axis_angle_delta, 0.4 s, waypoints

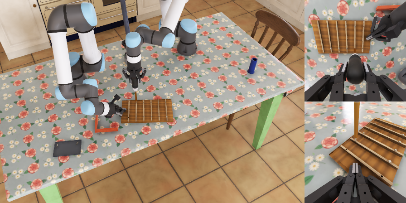R 438 -238 792, -21 74 -64, 96 28 1, 0. L 411 -135 972, 2 -3 -100, -40 -92 2, 36. Camera 1603 -565 2151, -62 28 -73, 42 91 -1

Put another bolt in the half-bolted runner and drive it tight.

right position: -0.1 0.0 -0.4; rotation: -0.96 -0.06 0.27 0.4
left position: 0.0 0.0 -0.5; gripper: 2.7
